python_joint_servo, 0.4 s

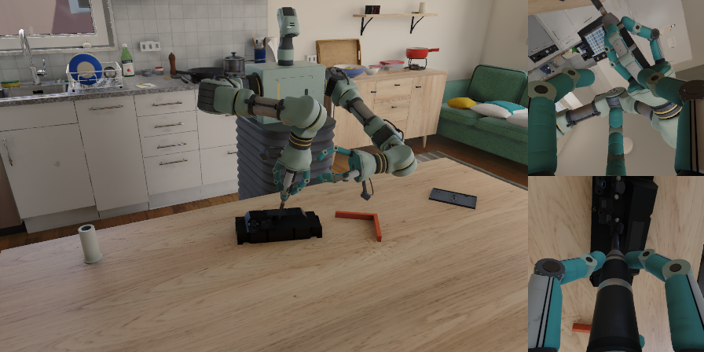R joints 102 34 -104 79 -118 123 40, 531 -257 151, -21 -12 -97, -77 64 9, 24, tips 0 -21 145, 17 9 145, -17 9 145. L joints 61 8 -53 60 -72 80 -8, 540 -142 196, -27 -96 -6, 96 -27 -4, 54, tips 0 35 147, 30 -18 147, -30 -18 147. Torso joints 275. Base. Camera 1375 -708 625, -83 38 -41, 41 91 -1
right.servo_j([1.783, 0.592, -1.809, 1.375, -2.060, 2.141, 0.698])
right.gripper.move(0.024)
right.move_thumb(0.000, -0.021, 0.145)
right.move_index(0.017, 0.009, 0.145)
right.move_middle(-0.017, 0.009, 0.145)
left.servo_j([1.072, 0.136, -0.919, 1.055, -1.260, 1.396, -0.142])
left.gripper.move(0.054)
left.move_thumb(0.000, 0.035, 0.147)
left.move_index(0.030, -0.018, 0.147)
left.move_middle(-0.030, -0.018, 0.147)
torso.move(0.275)
base.move(0.000, 0.000, 0.000)

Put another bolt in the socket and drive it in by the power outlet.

right.servo_j([1.792, 0.406, -1.963, 1.088, -2.037, 2.276, 0.476])
right.gripper.move(0.009)
right.move_thumb(0.000, 0.001, 0.134)
right.move_index(-0.008, -0.008, 0.127)
right.move_middle(0.008, -0.008, 0.128)
left.servo_j([1.072, 0.142, -0.919, 1.056, -1.258, 1.404, -0.148])
left.move_middle(-0.031, -0.017, 0.147)
